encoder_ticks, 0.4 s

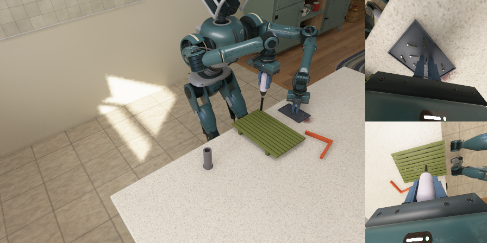R joints 110 30 -89 86 -73 103 -32, 480 -130 302, 0 0 -100, -100 0 0, 33. L joints 90 31 -112 89 -90 69 3, 488 143 15, 0 0 -100, 82 57 0, 10. Torso joints 325. Base. Camera 1204 -991 1010, -67 38 -64, 56 83 -9
3305,2390,1041,3029,1219,3217,1686,33,3073,2396,779,3064,1029,2829,2086,10,325,0,0,2048

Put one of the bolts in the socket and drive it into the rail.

3306,2390,1041,3029,1220,3218,1686,0,3073,2398,778,3067,1028,2829,2087,0,325,0,0,2048
